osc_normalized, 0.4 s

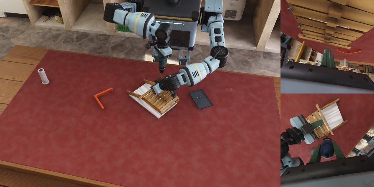R 454 1 281, 0 0 -100, -77 -64 0, 36. L 516 -41 130, -41 -59 -70, 83 -56 -1, 0. Base. Camera 1561 153 1241, -65 -17 -74, -22 97 -3

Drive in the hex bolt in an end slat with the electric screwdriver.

[-0.042, 0.023, -0.034, 0.000, 0.000, 0.000, 0.52, 0.000, 0.000, 0.000, 0.000, 0.000, 0.000, 1.00, 0.000, 0.000, 0.000]
